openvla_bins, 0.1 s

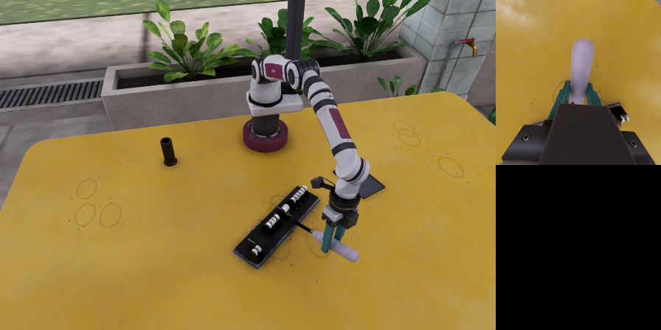R 213 205 917, -5 81 59, -83 29 -48, 29. Camera 860, -2 -73 -68

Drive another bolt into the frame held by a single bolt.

116 120 124 129 145 141 0
